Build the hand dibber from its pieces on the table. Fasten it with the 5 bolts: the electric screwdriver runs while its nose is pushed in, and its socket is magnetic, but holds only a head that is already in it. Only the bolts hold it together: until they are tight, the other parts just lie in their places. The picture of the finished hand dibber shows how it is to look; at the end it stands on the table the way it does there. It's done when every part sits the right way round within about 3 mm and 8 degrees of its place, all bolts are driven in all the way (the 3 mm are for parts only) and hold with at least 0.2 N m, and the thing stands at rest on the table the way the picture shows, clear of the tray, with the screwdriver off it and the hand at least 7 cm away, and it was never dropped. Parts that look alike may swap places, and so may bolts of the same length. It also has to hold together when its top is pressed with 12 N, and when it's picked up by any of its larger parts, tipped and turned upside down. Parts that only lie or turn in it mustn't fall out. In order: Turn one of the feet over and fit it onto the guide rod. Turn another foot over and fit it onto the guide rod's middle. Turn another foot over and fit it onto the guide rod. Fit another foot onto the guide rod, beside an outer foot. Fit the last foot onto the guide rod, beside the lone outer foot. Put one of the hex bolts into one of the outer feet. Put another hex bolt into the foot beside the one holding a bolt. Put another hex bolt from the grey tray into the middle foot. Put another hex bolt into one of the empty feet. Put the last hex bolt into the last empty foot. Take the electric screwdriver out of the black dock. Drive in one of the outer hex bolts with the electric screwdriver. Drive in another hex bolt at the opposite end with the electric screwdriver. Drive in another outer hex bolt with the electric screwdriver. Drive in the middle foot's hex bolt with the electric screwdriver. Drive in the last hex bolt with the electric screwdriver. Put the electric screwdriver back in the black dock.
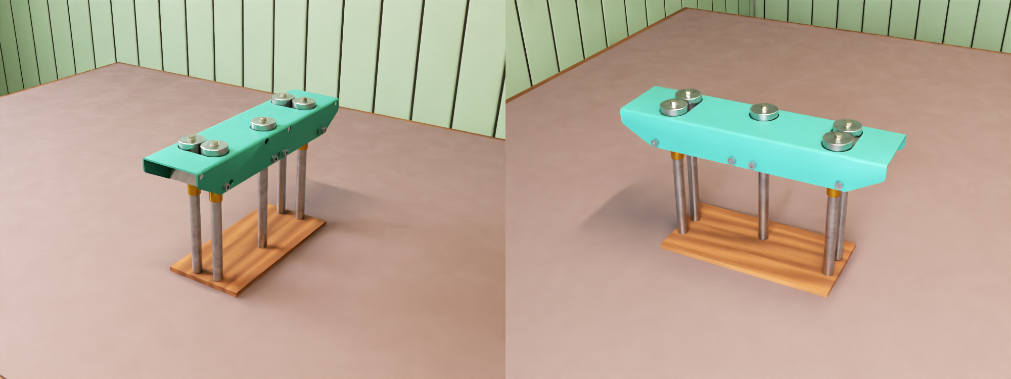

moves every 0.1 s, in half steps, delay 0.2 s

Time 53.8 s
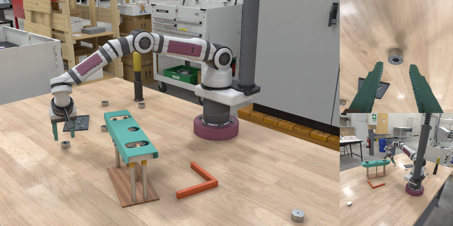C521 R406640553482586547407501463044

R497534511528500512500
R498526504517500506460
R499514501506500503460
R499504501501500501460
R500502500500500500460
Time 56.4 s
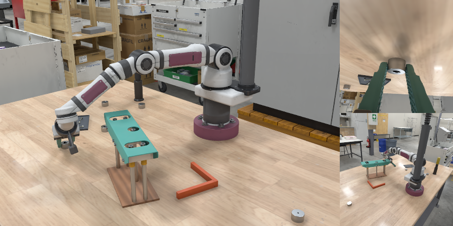C521 R406647555474571566407501463030

R525466524480512472500
R537468537469518461500
R541472541459522453500
R541478538454524453500
R541484533445522458500
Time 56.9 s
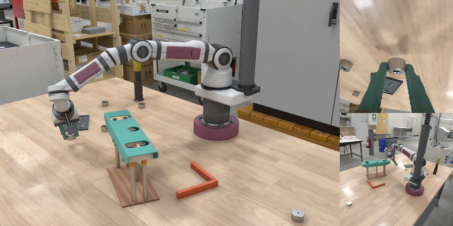C521 R411641561497584554406515471030

R539488527442522467500
R530492521437522474500
R523498516434524482500
R516504515432524492500
R508510514433526502500
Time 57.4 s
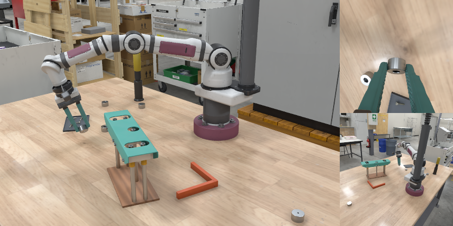C521 R420638568531595503408531476030

R499516517436528510500
R495522521440530518500
R489524524445530523500
R485526522455526522500
R488526517470518517500
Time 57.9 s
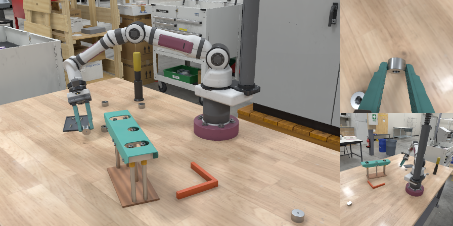C521 R421642572519582445402513486030

R494524511484512509514
R497514506494506505500
hold
R500500500500500500500
hold
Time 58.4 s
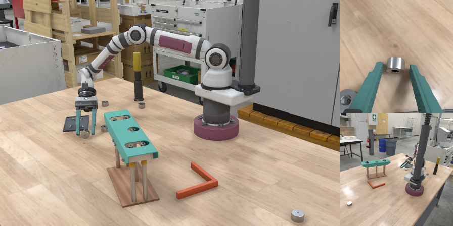C521 R419647575503570429400501496044

hold
hold
hold
hold
hold
